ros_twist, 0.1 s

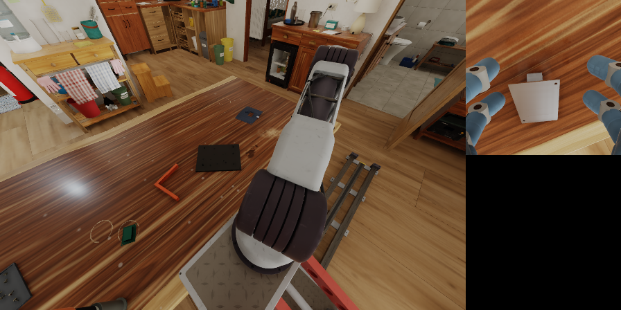R 522 -758 827, 3 -9 -100, -46 -88 6, 79, tips 18 -47 147, 18 48 146, -18 48 146, -18 -47 146. Base. Head -45 50. Camera 266 136 1376, 45 -45 -77, -71 -71 0

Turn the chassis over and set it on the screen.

twist: {linear: {x: 0.005, y: 0.012, z: -0.046}, angular: {x: 0.06, y: -0.06, z: 0.09}}
gripper: {position: 0.079}
thumb: {thumb_x: 0.000, thumb_y: 0.000, thumb_z: 0.000}
index: {index_x: 0.000, index_y: 0.000, index_z: 0.000}
middle: {middle_x: 0.000, middle_y: 0.000, middle_z: 0.000}
ring: {ring_x: 0.000, ring_y: 0.000, ring_z: 0.000}
cmd_vel: {linear: {x: 0.000, y: 0.000}, angular: {z: 0.00}}
head: {pan: 0.00, tilt: 0.00}
